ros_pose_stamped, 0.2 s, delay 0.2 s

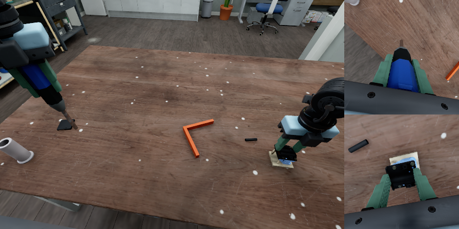R 503 -317 834, 0 -5 -100, -1 -100 5, 42. L 441 330 1047, 0 0 -100, 58 -81 0, 33. Base. Head 8 48. Camera 206 11 1266, 66 9 -74, 14 -99 0
right_pose: {position: {x: 0.5035, y: -0.3166, z: 0.8340}, orientation: {x: 1.000, y: -0.006, z: 0.001, w: 0.023}}
right_gripper: {position: 0.0419}
left_pose: {position: {x: 0.4409, y: 0.3303, z: 1.0471}, orientation: {x: -0.952, y: -0.307, z: -0.001, w: 0.001}}
left_gripper: {position: 0.0325}
base: {forward: 0.0000, left: 0.0000, turn_left: 0.000}
head: {pan: 0.138, tilt: 0.839}

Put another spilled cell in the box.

right_pose: {position: {x: 0.5025, y: -0.3180, z: 0.8312}, orientation: {x: 1.000, y: -0.006, z: 0.001, w: 0.002}}
right_gripper: {position: 0.0321}
left_pose: {position: {x: 0.4407, y: 0.3299, z: 1.0481}, orientation: {x: -0.952, y: -0.307, z: -0.001, w: 0.001}}
left_gripper: {position: 0.0000}
base: {forward: -0.0001, left: 0.0001, turn_left: 0.000}
